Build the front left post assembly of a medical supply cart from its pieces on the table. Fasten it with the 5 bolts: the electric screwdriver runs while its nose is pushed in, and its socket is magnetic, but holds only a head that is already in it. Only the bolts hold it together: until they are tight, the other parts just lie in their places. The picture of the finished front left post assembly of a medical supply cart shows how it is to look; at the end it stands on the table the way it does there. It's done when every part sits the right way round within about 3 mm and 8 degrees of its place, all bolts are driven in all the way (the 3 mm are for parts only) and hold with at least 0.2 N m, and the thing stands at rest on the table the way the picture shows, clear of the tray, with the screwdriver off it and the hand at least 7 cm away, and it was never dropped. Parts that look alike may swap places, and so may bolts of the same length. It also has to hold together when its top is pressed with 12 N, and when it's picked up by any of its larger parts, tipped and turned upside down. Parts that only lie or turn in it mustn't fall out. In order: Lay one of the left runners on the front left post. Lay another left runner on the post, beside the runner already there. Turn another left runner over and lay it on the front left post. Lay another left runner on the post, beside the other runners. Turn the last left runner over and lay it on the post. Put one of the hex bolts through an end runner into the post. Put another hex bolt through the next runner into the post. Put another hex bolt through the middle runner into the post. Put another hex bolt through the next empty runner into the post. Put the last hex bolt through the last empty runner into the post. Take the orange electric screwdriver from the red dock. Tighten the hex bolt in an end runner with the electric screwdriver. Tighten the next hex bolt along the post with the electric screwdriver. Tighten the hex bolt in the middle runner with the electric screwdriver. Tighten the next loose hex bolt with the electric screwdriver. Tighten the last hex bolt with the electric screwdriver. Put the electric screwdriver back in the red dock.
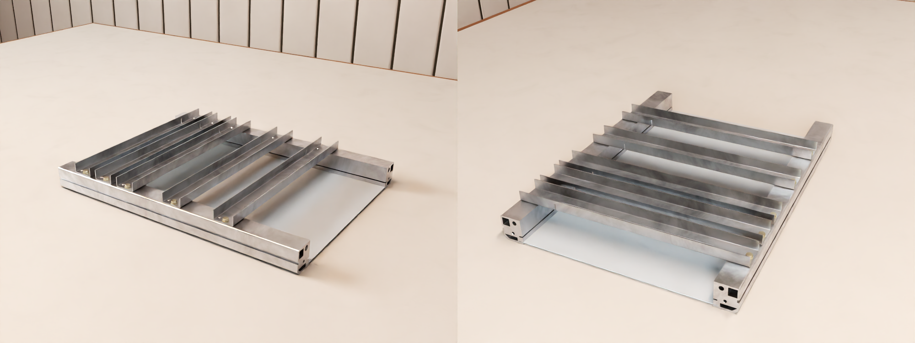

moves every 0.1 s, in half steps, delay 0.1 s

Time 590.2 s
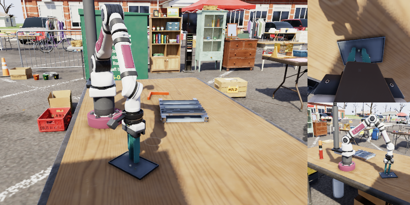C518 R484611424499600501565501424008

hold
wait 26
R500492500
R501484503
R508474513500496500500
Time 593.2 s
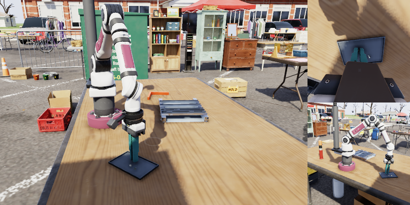C518 R484610424499600501564501424006

R518468527500494500500
R533466545500490500500
R546470562503486499500
R558476577503482499500
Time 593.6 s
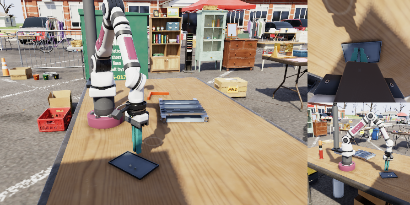C518 R490603433499600500570501428006

R566482584503480499500
R567488587503480499500
R564490590503480499500
R561490593503480499500
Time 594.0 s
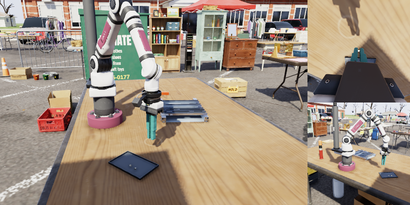C518 R502600448499600499578501438006

R561488593503480499500
R564490592503480499500
R566492591503480499500
R568492591504480499500
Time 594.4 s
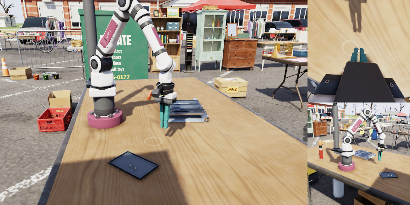C518 R514598467498600498587501450006

R568492591505478498500
R566494591503478497500
R566496591503480499500
R567498589503480499500
